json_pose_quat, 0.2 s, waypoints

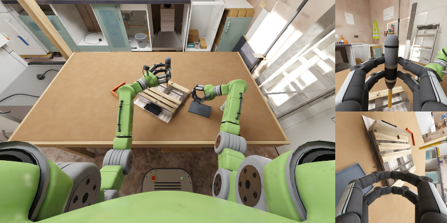R 595 -164 860, 28 76 -59, 56 37 74, 0, tips 18 -6 129, 18 5 129, -18 7 130, -18 -6 130. L 640 4 1025, 66 -75 2, -75 -66 -1, 22, tips 19 19 145, 18 -19 146, -18 -19 146, -18 19 146. Base. Head 0 58. Camera 103 -1 1449, 53 0 -85, 0 -100 0
{"right": {"position": [0.595, -0.164, 0.860], "rotation": [0.011, -0.332, -0.827, -0.454], "gripper": 0.000, "thumb": [0.018, -0.006, 0.129], "index": [0.018, 0.005, 0.129], "middle": [-0.018, 0.007, 0.130], "ring": [-0.018, -0.006, 0.130]}, "left": {"position": [0.640, 0.004, 1.025], "rotation": [0.293, 0.637, -0.292, 0.651], "gripper": 0.022, "thumb": [0.019, 0.019, 0.145], "index": [0.018, -0.019, 0.146], "middle": [-0.018, -0.019, 0.146], "ring": [-0.018, 0.019, 0.146]}, "base": [0.000, 0.000, 0.000], "head": [0.000, 1.011]}

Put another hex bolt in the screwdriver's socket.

{"right": {"position": [0.593, -0.165, 0.873], "rotation": [-0.095, -0.175, -0.837, -0.509], "thumb": [0.018, -0.001, 0.126], "index": [0.018, -0.004, 0.123], "middle": [-0.018, -0.004, 0.123], "ring": [-0.018, 0.004, 0.123]}, "left": {"position": [0.623, -0.039, 1.046], "rotation": [0.294, 0.635, -0.293, 0.651], "gripper": 0.007, "thumb": [0.019, -0.009, 0.132], "index": [0.017, 0.024, 0.119], "middle": [-0.019, 0.023, 0.121], "ring": [-0.019, -0.025, 0.116]}}
